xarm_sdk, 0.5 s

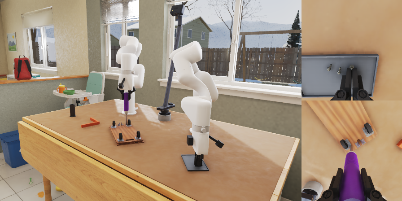R 325 -89 218, 2 0 -100, 42 -91 1, 31. L 475 536 28, 0 0 -100, 74 67 0, 2. Camera 1305 929 500, -76 -62 -21, -64 77 2
right.set_servo_cartesian([324.8, -89.5, 218.1, 179.3, -0.9, 25.0])
right.set_gripper_position(297)
left.set_servo_cartesian([475.2, 535.7, 27.7, 179.9, 0.0, 132.3])
left.set_gripper_position(20)

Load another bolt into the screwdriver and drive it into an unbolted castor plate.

right.set_servo_cartesian([323.6, -90.6, 213.3, 179.3, -0.7, 24.9])
right.set_gripper_position(0)
left.set_servo_cartesian([474.7, 535.4, 36.7, 179.8, 0.1, 132.3])
left.set_gripper_position(0)
